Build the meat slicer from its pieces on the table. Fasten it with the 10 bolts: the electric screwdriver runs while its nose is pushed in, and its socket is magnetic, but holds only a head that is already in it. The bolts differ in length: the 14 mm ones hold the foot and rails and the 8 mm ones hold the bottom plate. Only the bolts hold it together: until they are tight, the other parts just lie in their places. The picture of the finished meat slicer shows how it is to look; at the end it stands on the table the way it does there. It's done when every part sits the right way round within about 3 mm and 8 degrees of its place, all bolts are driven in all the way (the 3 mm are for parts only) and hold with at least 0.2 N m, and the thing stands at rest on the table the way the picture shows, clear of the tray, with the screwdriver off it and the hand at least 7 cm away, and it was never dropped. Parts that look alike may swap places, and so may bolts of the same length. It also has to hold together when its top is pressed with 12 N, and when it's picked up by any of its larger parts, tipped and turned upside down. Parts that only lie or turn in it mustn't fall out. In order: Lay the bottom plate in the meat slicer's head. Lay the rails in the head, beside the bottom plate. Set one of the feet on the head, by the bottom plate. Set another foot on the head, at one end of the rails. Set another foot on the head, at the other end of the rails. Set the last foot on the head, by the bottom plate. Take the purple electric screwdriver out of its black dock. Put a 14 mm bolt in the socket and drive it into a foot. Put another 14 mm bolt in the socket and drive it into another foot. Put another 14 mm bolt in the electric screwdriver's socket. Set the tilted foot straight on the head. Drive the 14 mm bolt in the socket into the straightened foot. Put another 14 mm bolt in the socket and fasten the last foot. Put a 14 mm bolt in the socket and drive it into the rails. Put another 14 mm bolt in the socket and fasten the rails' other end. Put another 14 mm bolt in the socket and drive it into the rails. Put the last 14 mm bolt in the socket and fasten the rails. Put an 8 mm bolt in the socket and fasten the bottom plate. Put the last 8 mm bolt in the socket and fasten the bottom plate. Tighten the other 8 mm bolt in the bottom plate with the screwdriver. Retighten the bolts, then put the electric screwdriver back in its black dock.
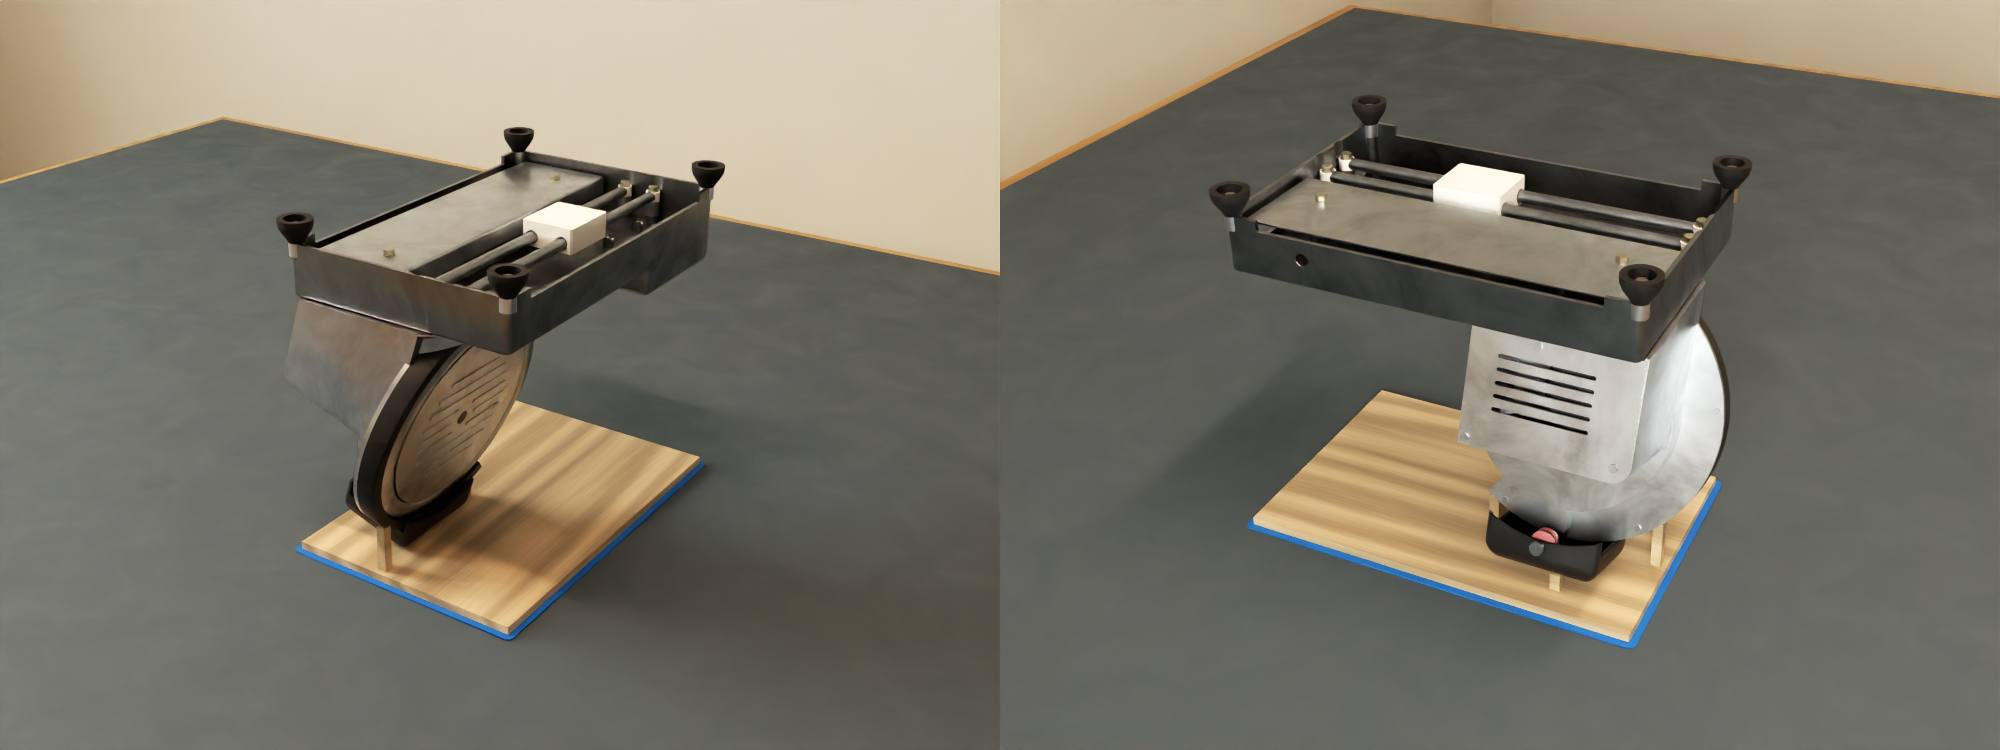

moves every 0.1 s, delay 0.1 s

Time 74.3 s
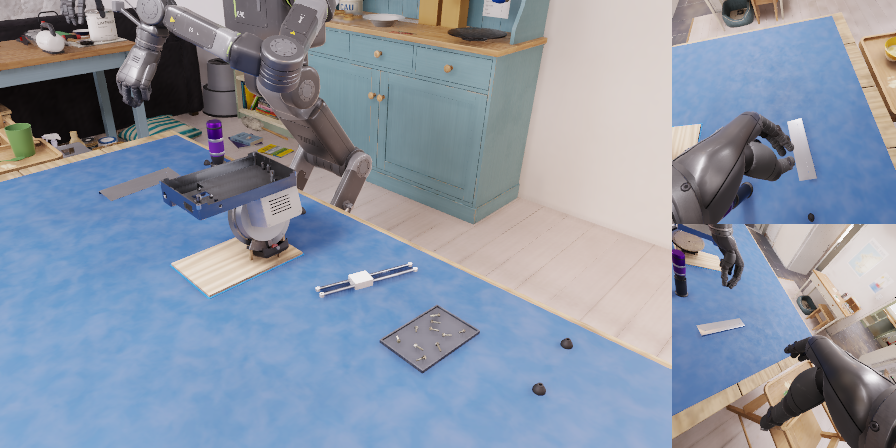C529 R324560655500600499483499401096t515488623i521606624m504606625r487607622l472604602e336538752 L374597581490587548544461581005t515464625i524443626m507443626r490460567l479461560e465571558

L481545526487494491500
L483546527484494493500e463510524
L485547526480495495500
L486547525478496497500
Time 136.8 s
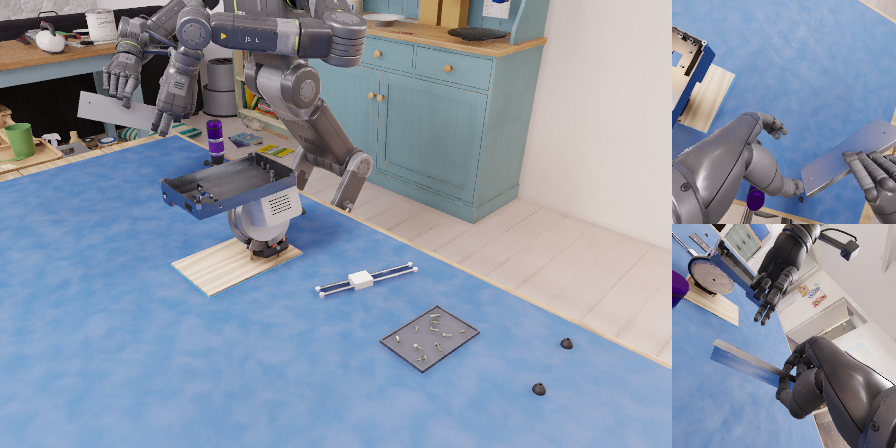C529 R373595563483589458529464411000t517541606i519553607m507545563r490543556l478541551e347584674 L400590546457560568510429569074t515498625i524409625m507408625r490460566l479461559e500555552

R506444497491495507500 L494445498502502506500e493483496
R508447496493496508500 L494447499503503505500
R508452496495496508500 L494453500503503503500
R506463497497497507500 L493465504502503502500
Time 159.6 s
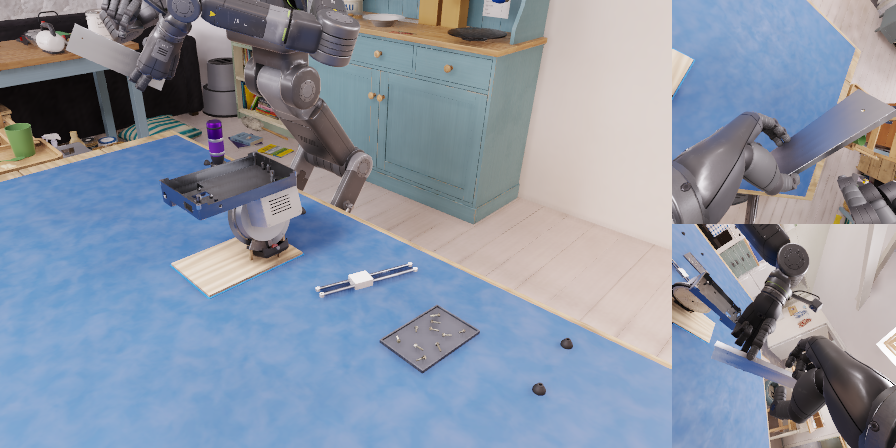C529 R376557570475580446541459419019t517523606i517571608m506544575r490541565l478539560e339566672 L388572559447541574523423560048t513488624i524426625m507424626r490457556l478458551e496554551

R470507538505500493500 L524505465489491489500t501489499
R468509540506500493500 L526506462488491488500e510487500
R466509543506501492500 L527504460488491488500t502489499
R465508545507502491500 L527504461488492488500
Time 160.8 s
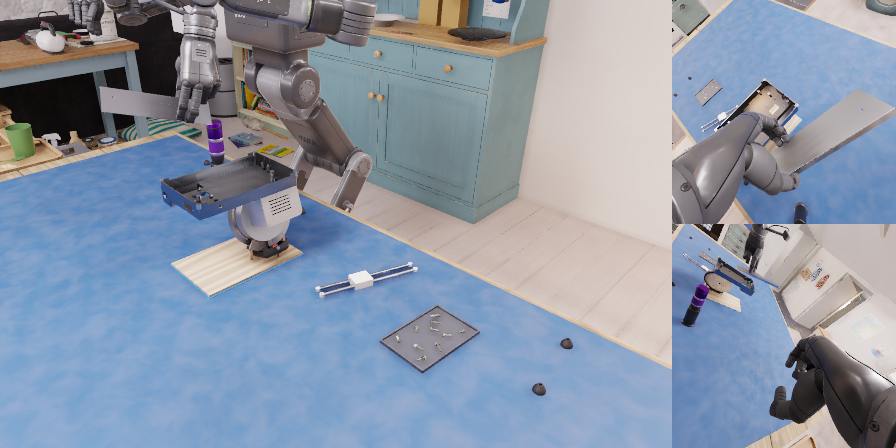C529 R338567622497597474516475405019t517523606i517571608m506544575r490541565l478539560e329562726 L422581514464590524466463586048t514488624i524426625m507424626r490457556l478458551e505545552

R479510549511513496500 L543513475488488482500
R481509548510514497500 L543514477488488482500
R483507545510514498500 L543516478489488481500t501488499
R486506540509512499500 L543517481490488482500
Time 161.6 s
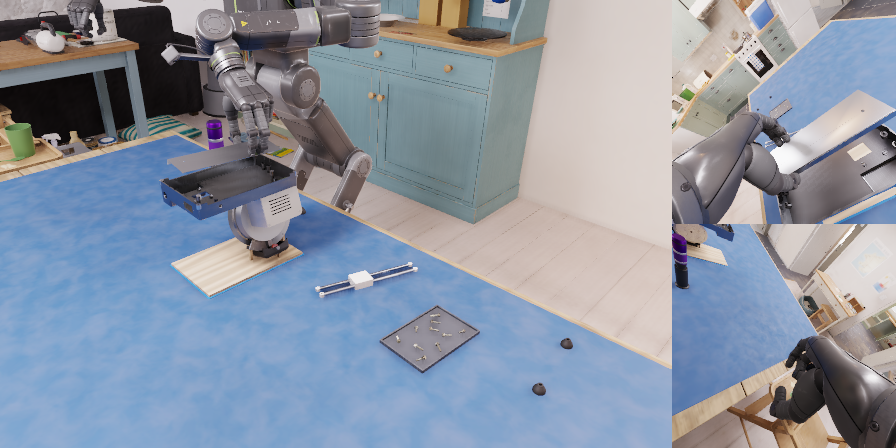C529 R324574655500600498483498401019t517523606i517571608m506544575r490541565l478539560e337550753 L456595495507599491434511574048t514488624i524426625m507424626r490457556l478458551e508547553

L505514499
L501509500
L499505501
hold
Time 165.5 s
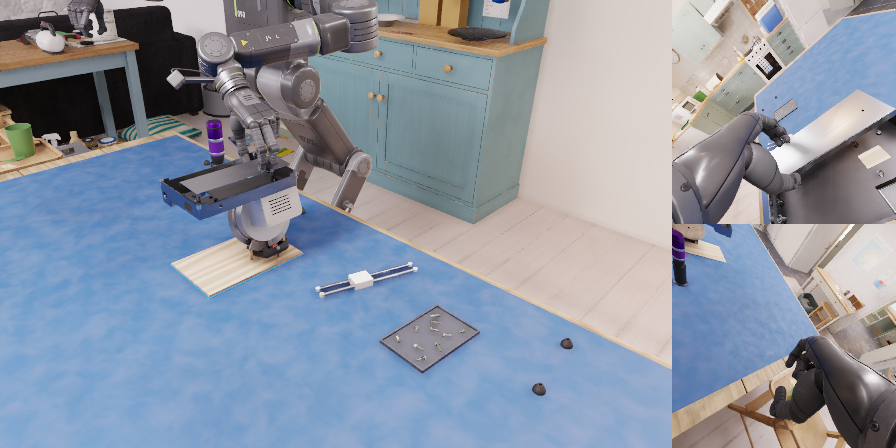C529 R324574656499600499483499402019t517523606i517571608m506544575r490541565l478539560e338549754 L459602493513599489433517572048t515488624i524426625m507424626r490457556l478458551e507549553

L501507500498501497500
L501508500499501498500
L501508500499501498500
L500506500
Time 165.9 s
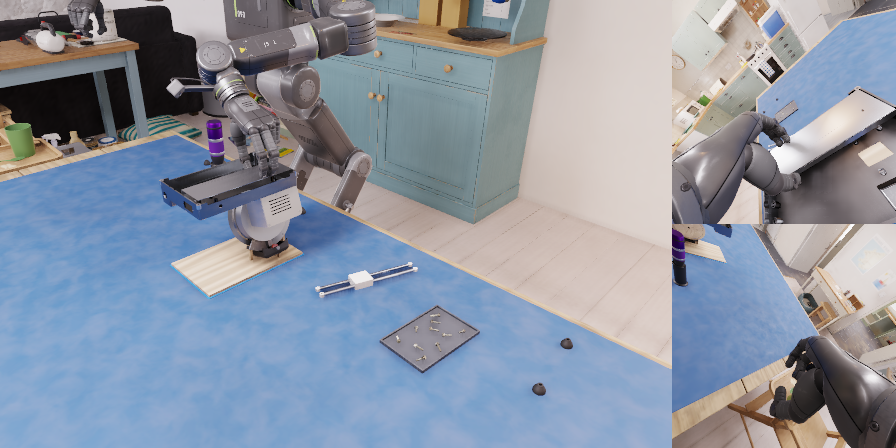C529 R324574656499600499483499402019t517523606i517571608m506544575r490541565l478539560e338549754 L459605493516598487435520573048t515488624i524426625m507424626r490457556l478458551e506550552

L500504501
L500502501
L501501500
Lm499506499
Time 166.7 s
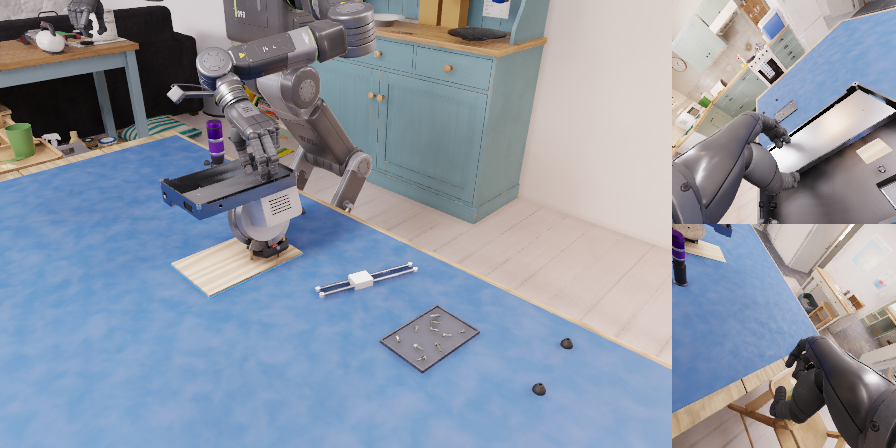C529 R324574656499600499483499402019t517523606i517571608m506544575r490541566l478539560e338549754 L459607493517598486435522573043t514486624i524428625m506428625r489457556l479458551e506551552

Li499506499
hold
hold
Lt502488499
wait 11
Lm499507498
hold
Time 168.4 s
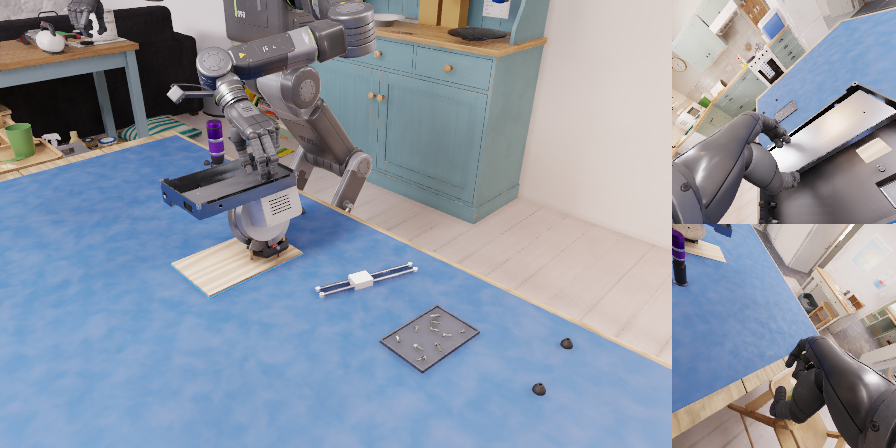C529 R324574656499600499483499402019t517523606i517571608m506544575r490541566l478539560e338549754 L459607493517598486435522573043t514485625i524428626m506428626r489457556l479458551e506551552

Lt501487498i499508498m500507498
hold
hold
Li500507499
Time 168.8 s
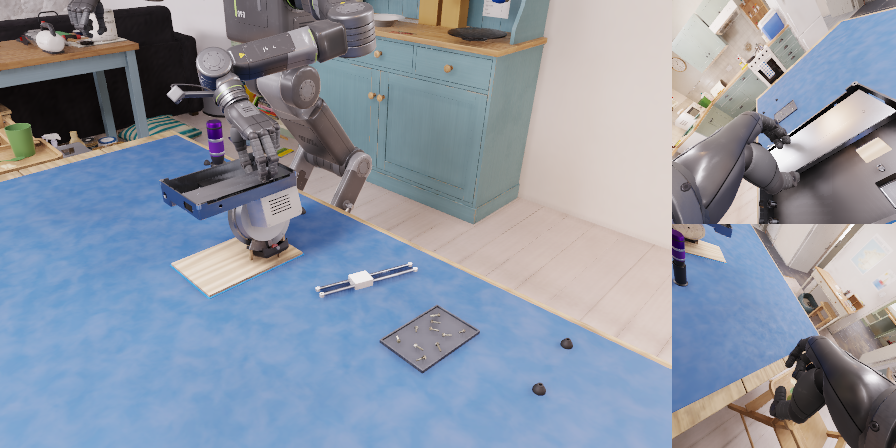C529 R324574656499600499483499402019t517523606i517571608m506544575r490541566l478539560e338549754 L459607493517598486435521573041t515485624i523429625m506429625r489457556l479458551e506551552

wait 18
L500500500500499500500
L500500499
L500500499500498500500
Lt502487499
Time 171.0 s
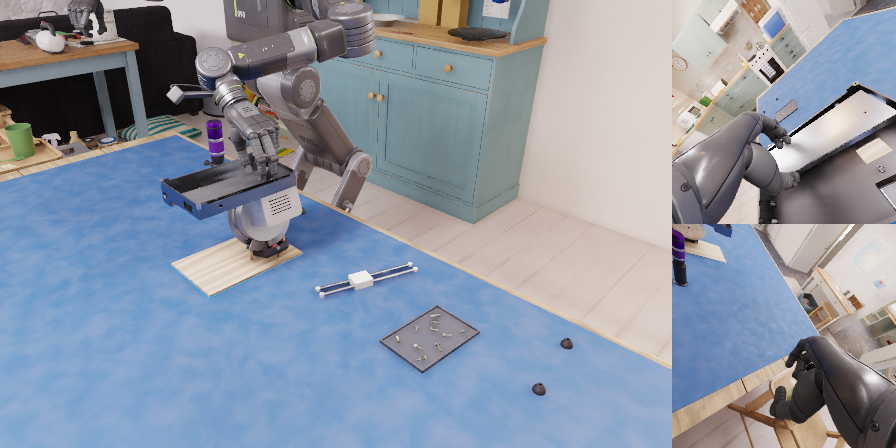C529 R324574656499600499483499402019t517523606i517571608m506544575r490541566l478539560e338549754 L459607493517598487434521572040t514485624i524429626m507429625r489457556l479458551e505551552

hold
hold
hold
Lt503487498
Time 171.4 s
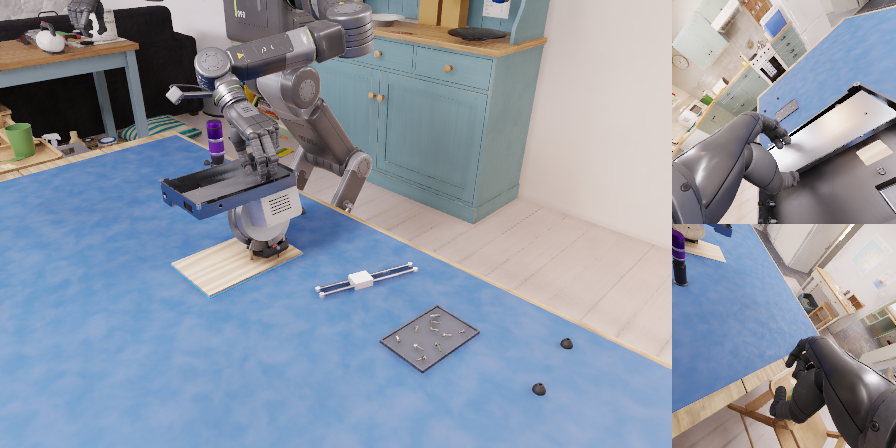C529 R324574656499600499483499402019t517523606i517571608m506544575r490541566l478539560e338549754 L459607493517598487434521572039t514484624i524429626m507430625r489457556l479458551e505551552

hold
hold
hold
Li499507498
hold
Lm499505500
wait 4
Lt503487499
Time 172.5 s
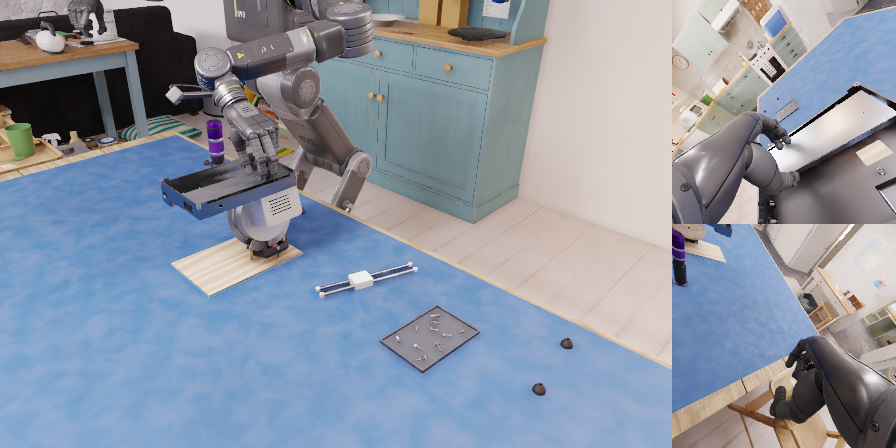C529 R324574656499600499483499402019t517523606i517571608m506544575r490541566l478539560e338549754 L459607493517598487434521572040t514485625i524429625m506431625r489457556l479458551e505551552

hold
hold
Lm500504499
hold
hold
L500500500m500504500
Lt503487498
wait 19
L500500500499499501500
hold
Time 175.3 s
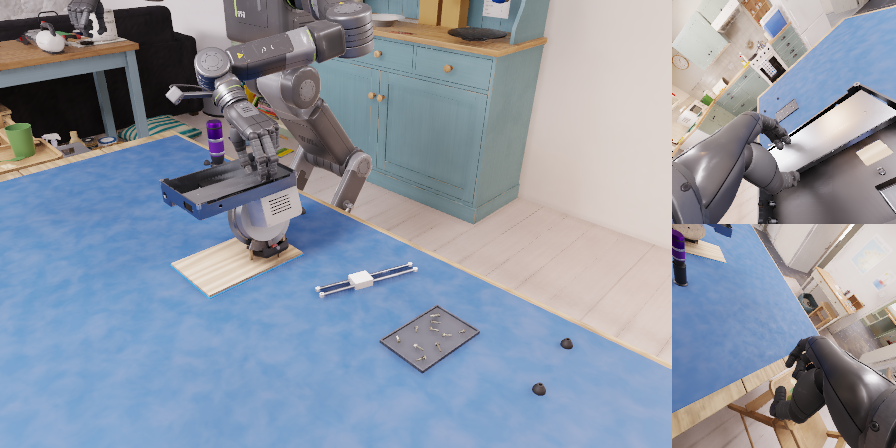C529 R324574656499600499483499402019t517523606i517571608m506544575r490541566l478539560e338549754 L459607493518598487434521572040t515485624i524429625m507430625r489457556l479458551e505551552

L500500500500498500500
L500500500500498500500
L500500500500498500500
hold
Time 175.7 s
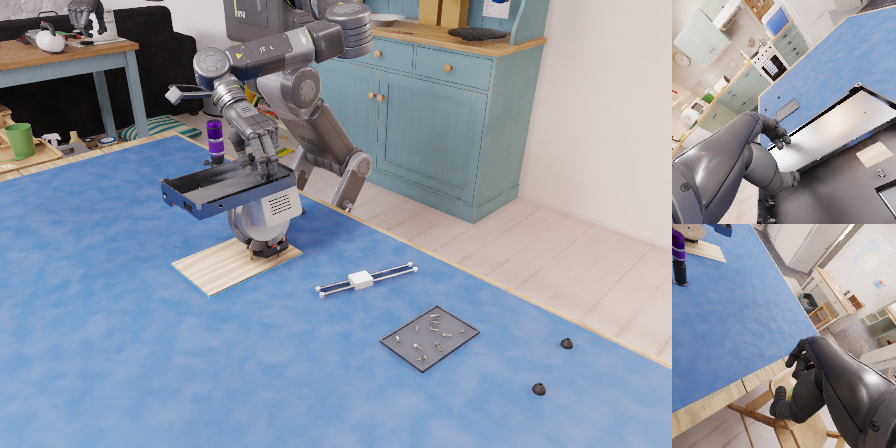C529 R324574656499600499483499402019t517523606i517571608m506544575r490541566l478539560e338549754 L459607493517598487432521570040t515485624i524429625m507430625r489457556l479458551e504551552

hold
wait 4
Lt504487499
hold
hold
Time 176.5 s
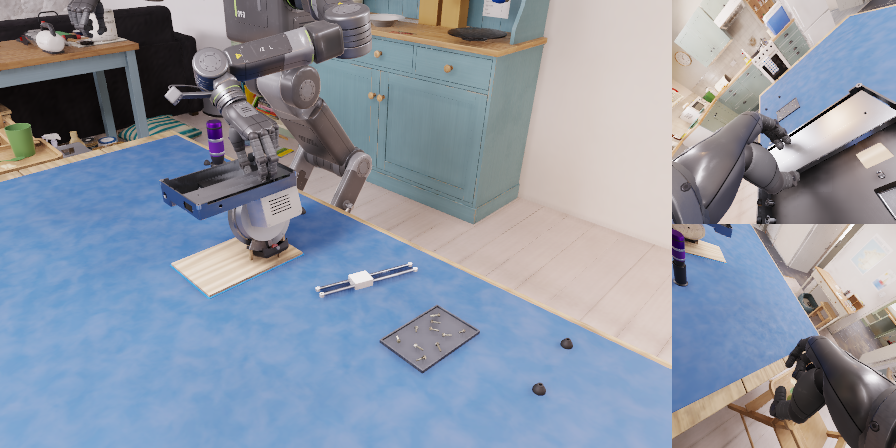C529 R324574656499600499483499402019t517523606i517571608m506544575r490541566l478539560e338549754 L459607493518598487432521570040t515485625i524429625m507431625r489457556l479458551e504551552

Lt503487498m499503500
hold
hold
hold
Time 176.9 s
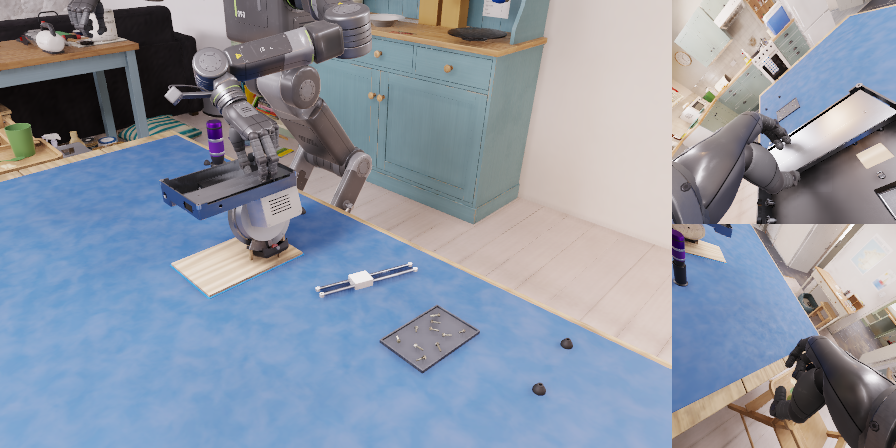C529 R324574656499600499483499402019t517523606i517571608m506544575r490541566l478539560e338549754 L459607493518598487431521570040t515484624i524429625m506430625r489457556l479458551e504551552

hold
hold
hold
hold
hold
Lt502487498
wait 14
Lt502487498
hold
Lm500503500
hold
hold
hold
Lt501488498
Lt501494499i500504499m500501500
Lt500501500i500499500m500500501
Lm500499500
Lt500502500i500498500m500498500
Lt500502500i500497500m500497500
Lt500503500i500496500m500495500
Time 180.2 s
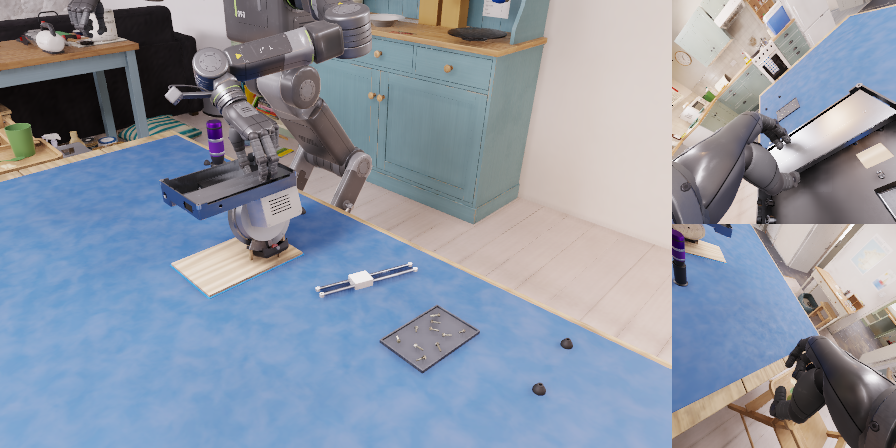C529 R324574656499600499483499402019t517523606i517571608m506544575r490541566l478539560e338549754 L459607493517598487431521570043t515486624i524427625m506430624r489457556l479458551e504551552

L501499500t500507500i500487500m500485501r500502504l500502503
Lt500508500i500484499m500480500r500501505l500501504
Lt500504500i499485499m500480500r500501505l500501504
R500499500 Li500494500m500490500r501501505l500501505
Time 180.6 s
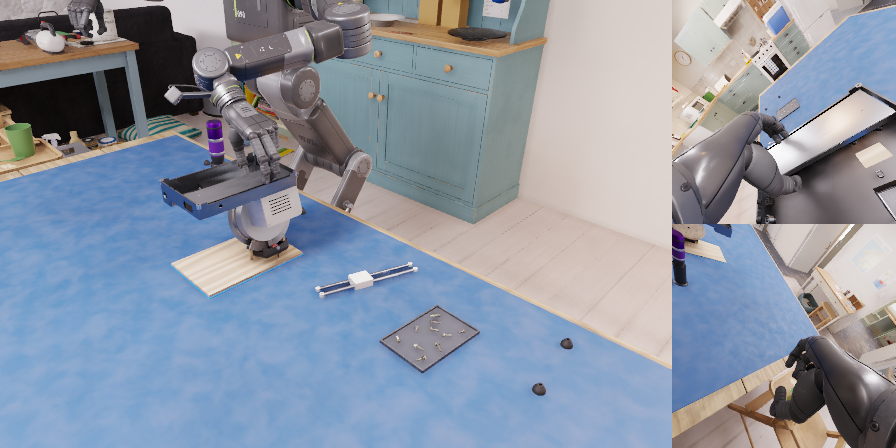C529 R324574656499600499483499402019t517523606i517571608m506544575r490541566l478539560e338549754 L459607493517598487431521570065t515494624i524413625m506414625r489458560l479460554e504551552

Li500502501m500502501r501501505l500501504
Lt500499500m500505501r500501504l500501503
Lm500505500l500500502
L500498501i500502500m500502500
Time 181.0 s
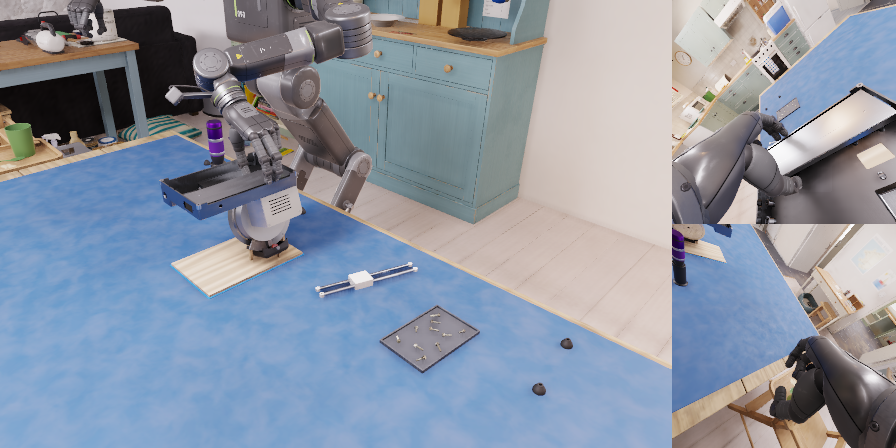C529 R324574656499600499483499402019t517523606i517571608m506544575r490541566l478539560e338549754 L459607493517598487431521570066t515493624i524413626m506412625r490459565l479461559e504551552

L500495501i500501500
L500491501
L500485500
L500479500
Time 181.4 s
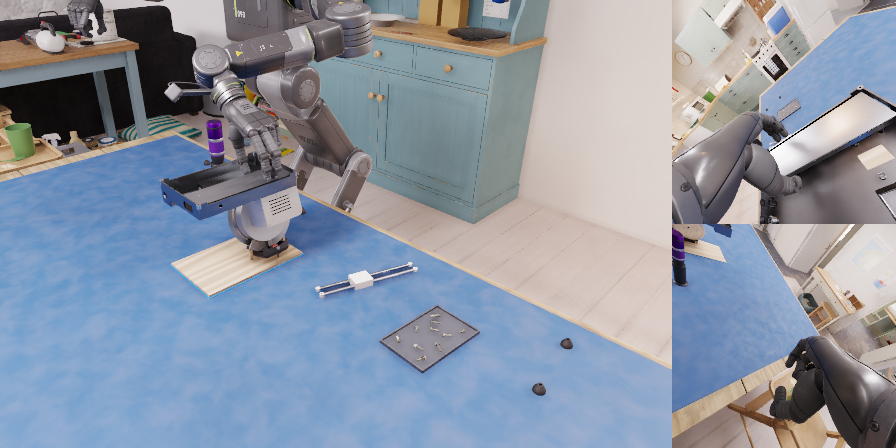C529 R324574656499600499483499402019t517523606i517571608m506544575r490541566l478539560e338549754 L459605493517598487431521570064t515493624i524414626m506413625r490459565l478461560e504551552

L500476500
L500476501
L500480501e501490499
L501485500
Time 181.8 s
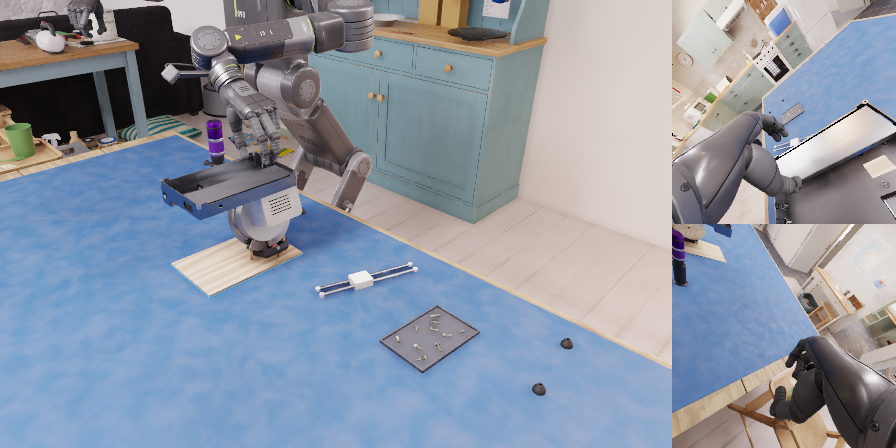C529 R324574656499600499483499402019t517523606i517571608m506544575r490541566l478539560e338549754 L459596493517598487431521570064t515493624i524414626m506413625r490459565l478461560e505548552

L501491500
hold
hold
hold
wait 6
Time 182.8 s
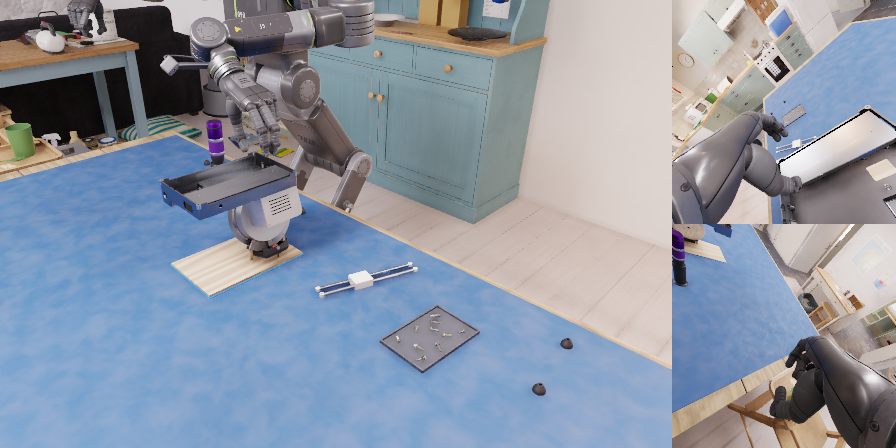C529 R324574656499600499483499402019t517523606i517571608m506544575r490541566l478539560e338549754 L459594493517598487431521570064t515493624i524414626m506413625r490459565l478461560e505546552

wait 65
L501499499500501501500
L501500495500503504500
L502502489500505509500
L502504482501508514500
L502506478501511517500
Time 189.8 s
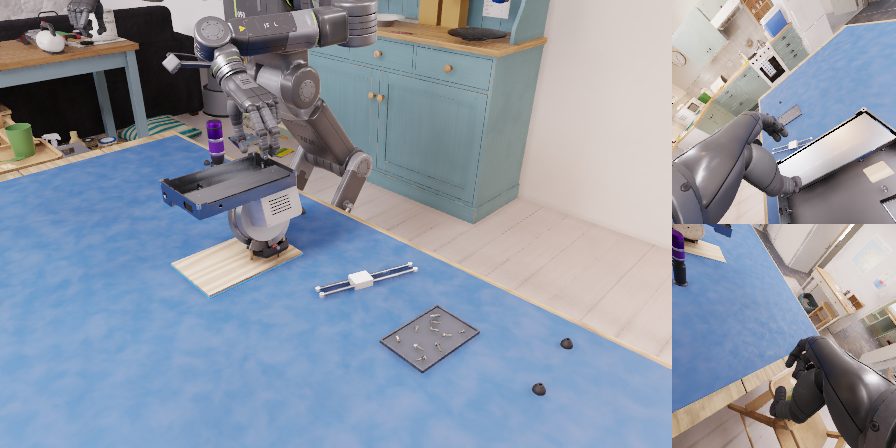C529 R324574656499600499483499402019t517523606i517571608m506544575r490541566l478539560e338549754 L459594490512598487433518572064t515493624i524414626m506414625r490459565l478461560e507546552

L500506477501512516500
L495505482501509511500
L489505491501503502500
L484506501501497493500
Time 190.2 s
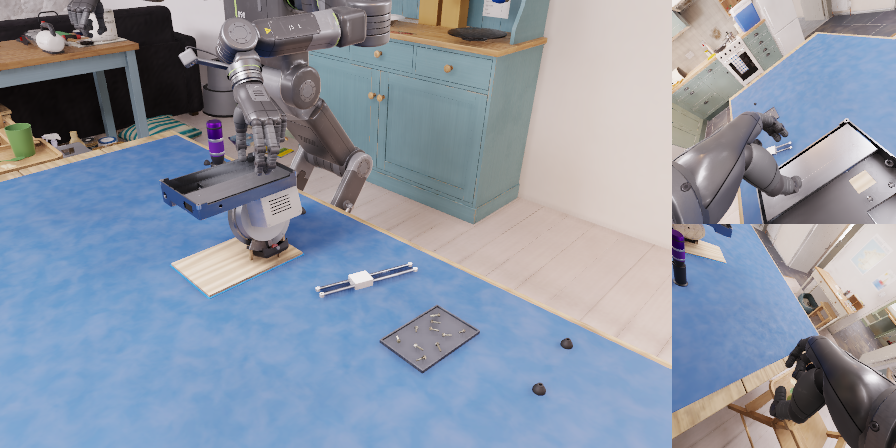C529 R324574656499600499483499402019t517523606i517571608m506544575r490541566l478539560e338549754 L458597482490599489441503581064t515493624i524414626m506414625r490459565l478461560e514546554

L483508508501492487500
L485508509500490486500
L489507507499491489500
L495505504499494494500
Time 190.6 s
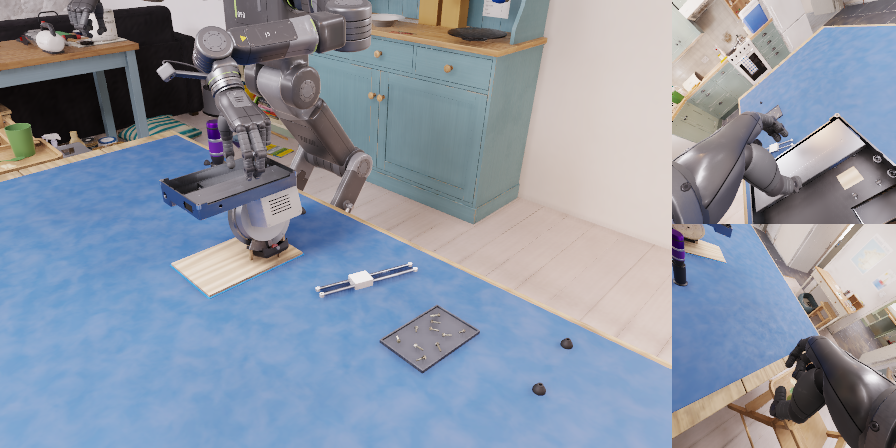C529 R324574656499600499483499402019t517523606i517571608m506544575r490541566l478539560e338549754 L453600483504599490436510576064t515493624i524414626m506414625r490459565l478461560e502548551

L499502502500497497500
hold
hold
hold
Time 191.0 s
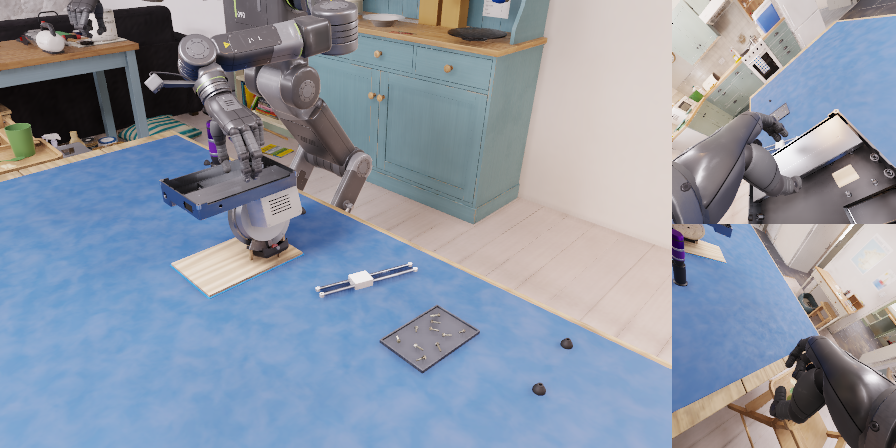C529 R324574656499600499483499402019t517523606i517571608m506544575r490541566l478539560e338549754 L451602484511599490433515572064t515493624i524414626m506414625r490459565l478461560e497550550

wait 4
L501500501
L501502501
L500504501
L500506501
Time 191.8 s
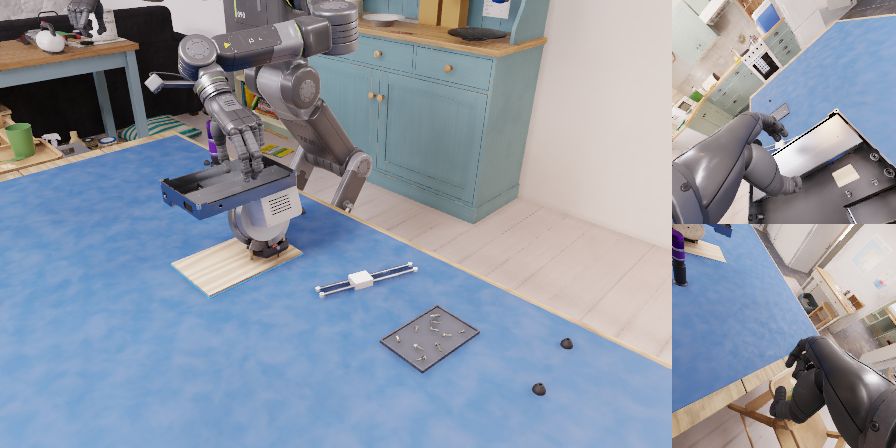C529 R324574656499600499483499402019t517523606i517571608m506544575r490541566l478539560e338549754 L451602484511599490433515573064t515493624i524414626m506414625r490459565l478461560e497550550

L500508501
L501509501
L501508500
L501505500
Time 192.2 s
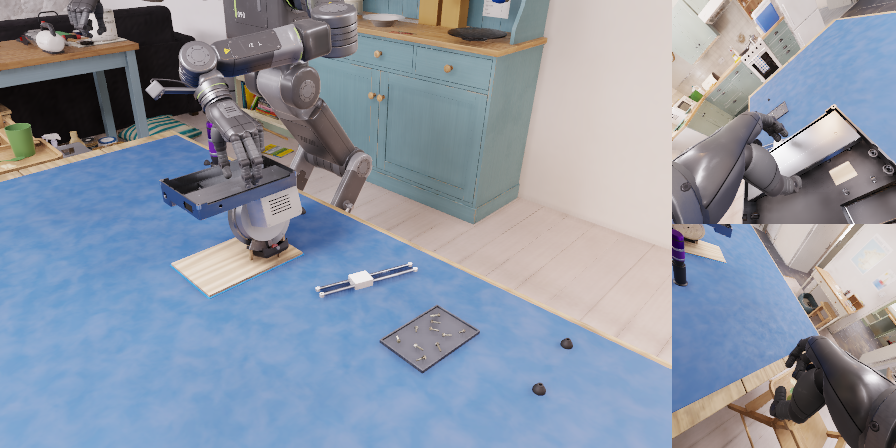C529 R324574656499600499483499402019t517523606i517571608m506544575r490541566l478539560e338549754 L451605485511599490433515573064t515493624i524414626m506414625r490459565l478461560e496551551

L501502500
hold
hold
Lt500495500i500504500m500505500
Lt500489500i500510500m500511500
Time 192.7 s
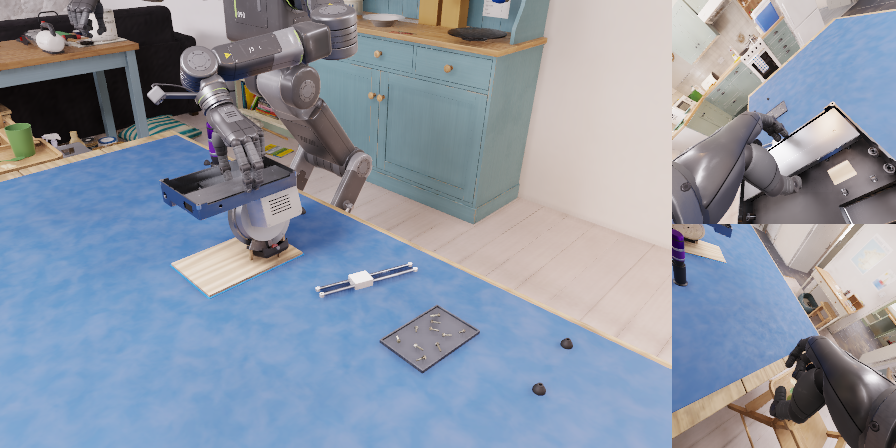C529 R324574656499600499483499402019t517523606i517571608m506544575r490541566l478539560e338549754 L452607484511599490433515573064t515493624i524414626m506414625r490459565l478461560e496552551

Lt500488500i500511500m500512500
L500500501t500501500i500512500m500505500
Lt500497500i500501500m500502499
Lt501492499i499503499m499503498r500500499l500500498
Lt501486499i499505499m499505498r500500497l501500497
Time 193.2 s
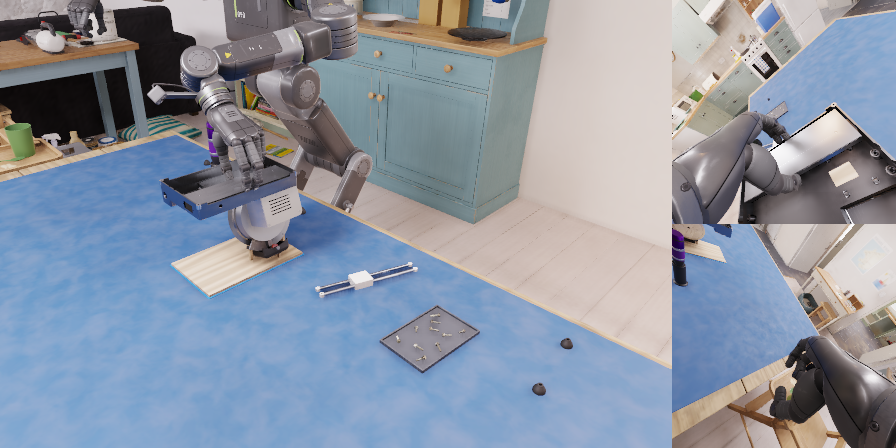C529 R324574656499600499483499402019t517523606i517571608m506544575r490541566l478539560e338549754 L452607484511599490433515572056t515490624i524421626m507418626r490459566l478461560e496552551

Lt501486499m500507499
Lr500500497l501499497
Lm500508499r500500497
Ll500500498
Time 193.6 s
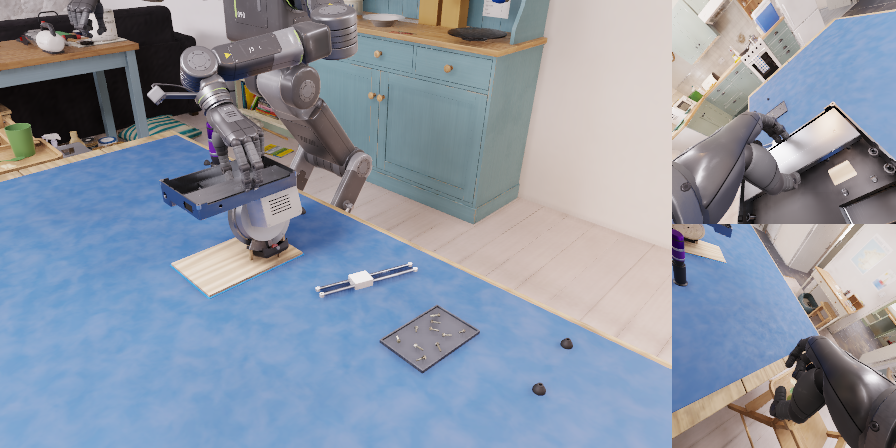C529 R324574656499600499483499402019t517523606i517571608m506544575r490541566l478539560e338549754 L452607484511599490433515572055t515488624i524419626m506416625r490459563l479460556e496552551

Lr500499497l500500498
Ll500500498
Lr500499497l500499498
Lr500499497l500499498
hold
Lr500499498l500499499
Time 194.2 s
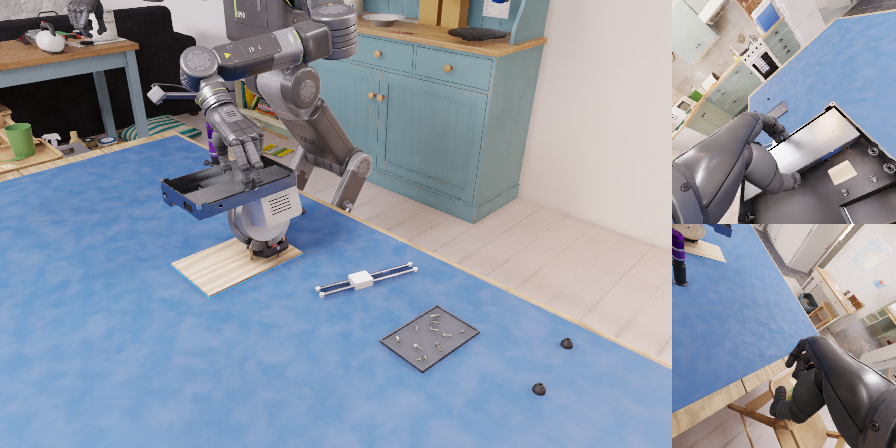C529 R324574656499600499483499402019t517523606i517571608m506544575r490541566l478539560e338549754 L452607484511599490433515572055t515487624i524419626m506416625r490458557l479459552e496552551

Lr500499499l500499499
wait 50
L500498500
L500496500
L500493500
L500490501
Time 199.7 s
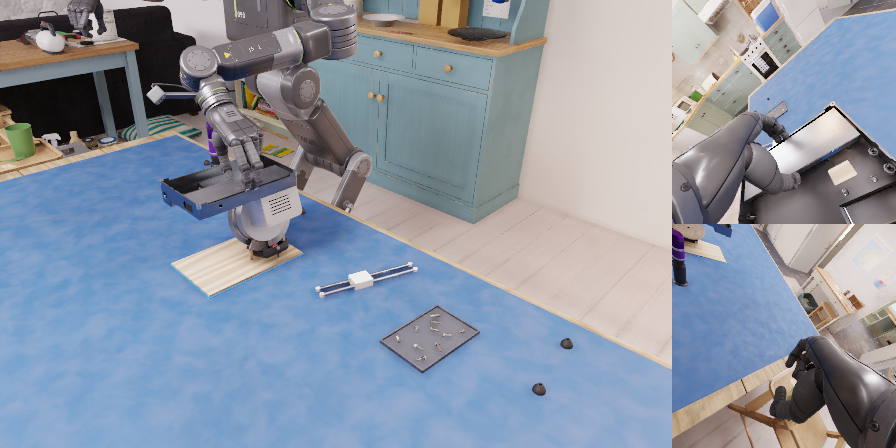C529 R324574656499600499483499402019t517523606i517571608m506544575r490541566l478539560e338549754 L452607484511599490433515573055t515488624i524419626m506416626r490457556l478458551e496552551

L500487501
L502488500t502486498i500506499m500506499
L503492498t502487498i500506499
L503496498500500500500t501488498i500505499m500505499
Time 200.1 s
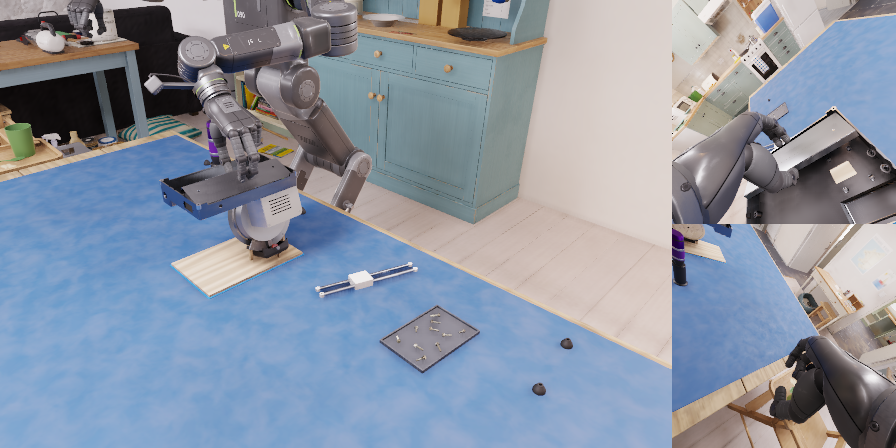C529 R324574656499600499483499402019t517523606i517571608m506544575r490541566l478539560e338549754 L451602485511599490433515573038t515480624i523428625m506426624r490457556l478458551e497550550

L503498498t501495500i500501501m500500501r500500501l500501501
Li500499501r500501502l500501502
Lm500499501r500501503l501501503
hold
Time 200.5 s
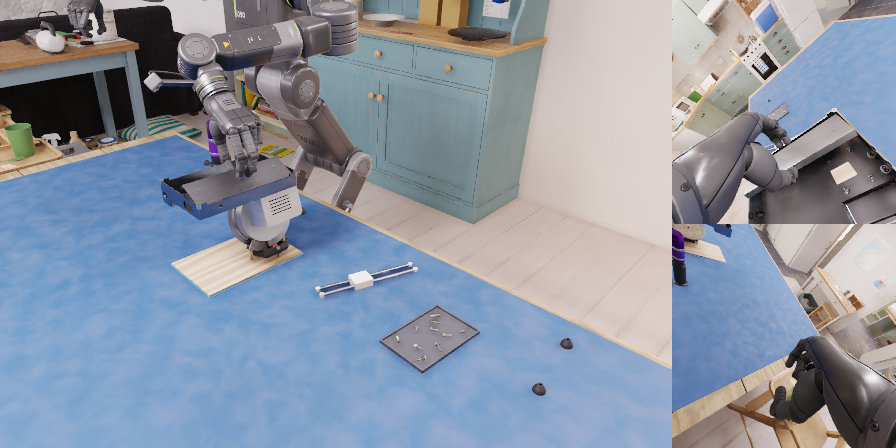C529 R324574656499600499483499402019t517523606i517571608m506544575r490541566l478539560e338549754 L451602485510599490433514573036t514480624i523430625m506428625r490458557l478459552e497550550

L503500499
Lr500500501
hold
Ll500501501
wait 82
L503500499499500499500
L502500499497500498500e500497500
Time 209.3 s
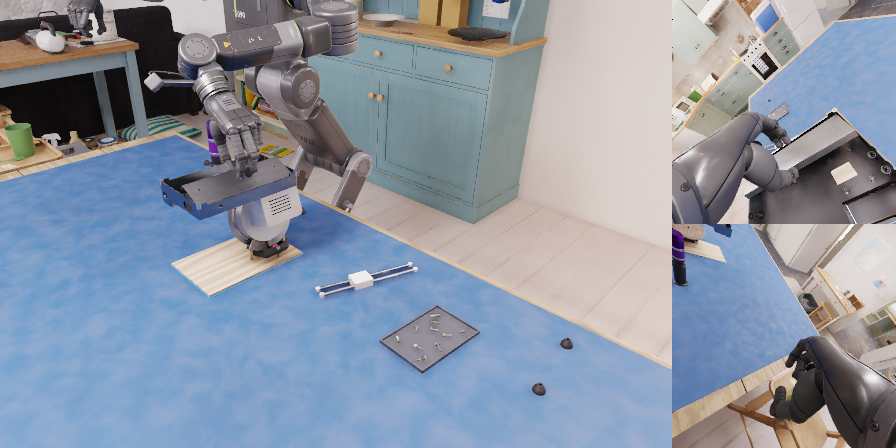C529 R324574656499600499483499402019t517523606i517571608m506544575r490541566l478539560e338549754 L451602485510599490433514573037t514480624i523430625m506428625r490458560l479460555e497550550

L502501500495500496500
L501501500492501494500
L501503501489501492500
L501503501487502491500
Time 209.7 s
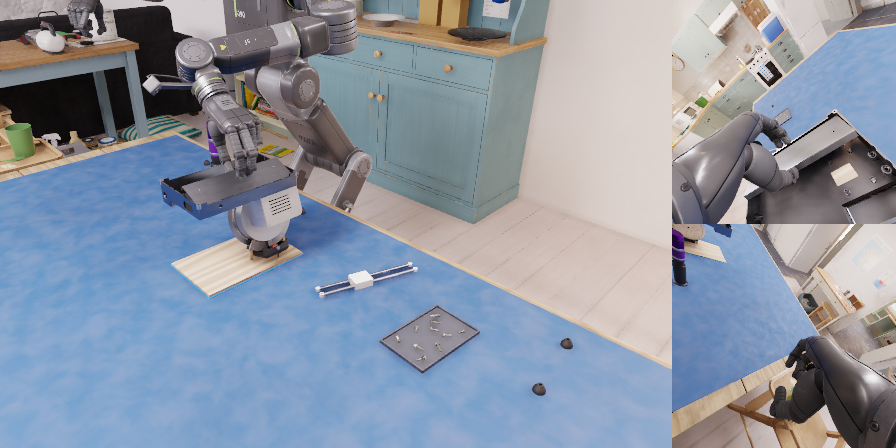C529 R324574656499600499483499402019t517523606i517571608m506544575r490541566l478539560e338549754 L450602485516597482435524572037t514481624i523430625m506428625r490458560l479460555e496550550

L501504502486502490500
L501505501486502490500
L502507500488501491500
L502508499490501492500
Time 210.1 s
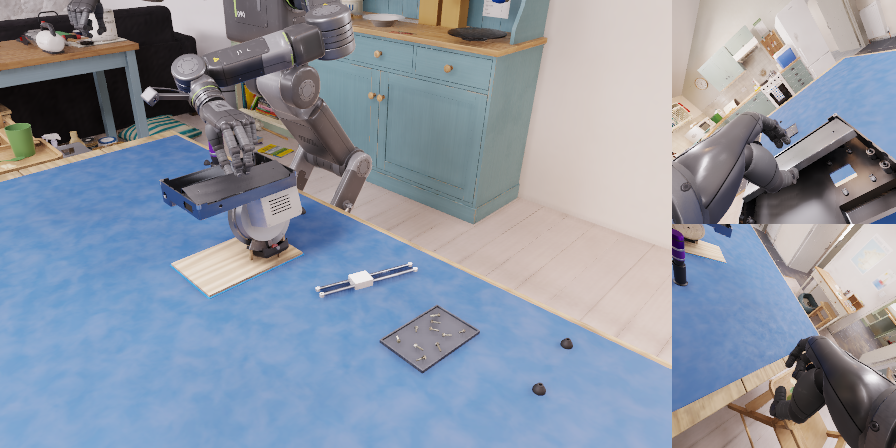C529 R324574657500600499483499402019t517523606i517571608m506544575r490541566l478539560e338549754 L450603486527590465442544568038t514481624i523430625m506428625r490458560l479460555e494552550

L503508499493500494500
L505509498496500497500
L506510497498500498500
L506509497
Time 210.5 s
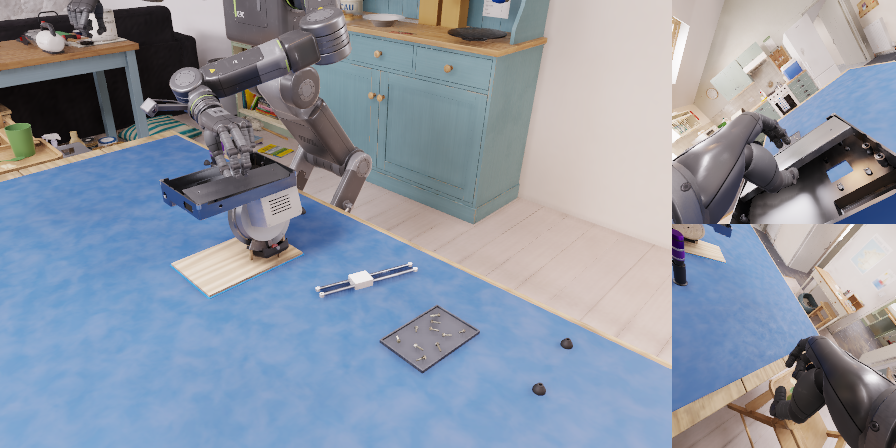C529 R324574657500600499483499402019t517523606i517571608m506544575r490541566l478539560e338549754 L449605486531585458445552565037t515481624i523430625m506428625r490458560l479460555e492554551

L505506497t500491499i500503500m500503500
L501502500t500493499i500504499m500504499l500499499
L500500501t500492499i500505499m500505499r500500499
Lt501492498i500505499m500505499r500500498l500499498
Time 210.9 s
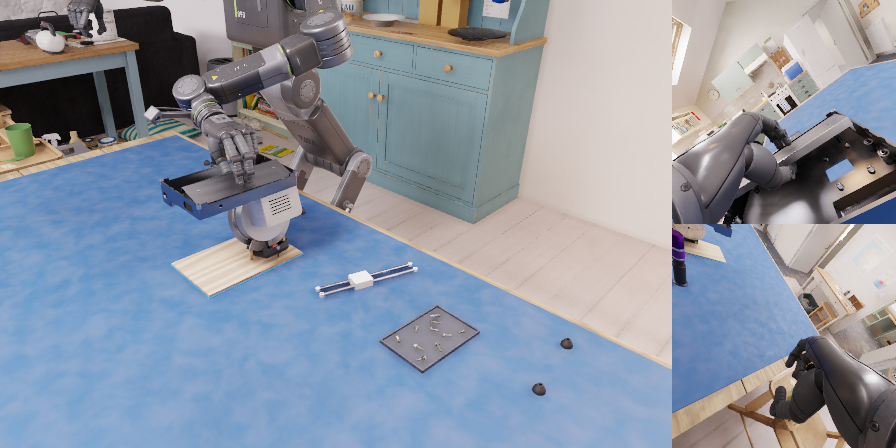C529 R324574656499600499483499402019t517523606i517571608m506544575r490541566l478539560e338549754 L451607485532584457446553565026t515473623i523433625m506431624r490458560l479460554e492555551

Lt501492498r500499498
Lt500493499i500504500m500504500r500499498l500499498
Li500505499r500499498
Li499506499m500504500
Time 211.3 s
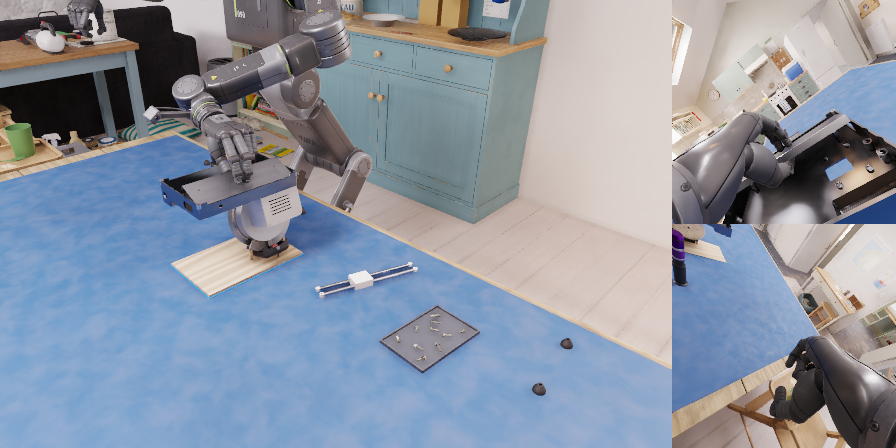C529 R324574656499600499483499402019t517523606i517571608m506544575r490541566l478539560e338549754 L450607485532584457446554564015t516466622i523436625m506435624r490457557l478458552e492556551

Lt500496499i499507499m500505499
Lt500495499
hold
Lt500496499
